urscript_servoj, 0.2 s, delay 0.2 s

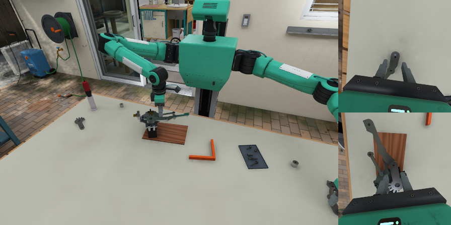R joints 114 38 -111 118 -76 76 142, 492 -138 933, 1 1 -100, 93 38 1, 34. L joints 87 63 -101 56 -83 77 2, 634 663 797, 1 0 -100, 16 -99 0, 41. Torso joints 537. Base. Camera 1177 195 1510, -73 -31 -61, -37 93 -3
servoj([1.9923, 0.6698, -1.9370, 2.0558, -1.3277, 1.3260, 2.4843]) # right
rq_move(175) # right
servoj([1.5163, 1.0934, -1.7562, 0.9733, -1.4557, 1.3493, 0.0294]) # left
rq_move(160) # left
set_torso([0.537])
set_base([0.000, 0.000, 0.0000])

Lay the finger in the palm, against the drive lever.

servoj([1.4704, 1.0779, -1.7539, 0.9449, -1.4455, 1.3091, 0.0151]) # left
set_base([0.000, 0.000, -0.0002])
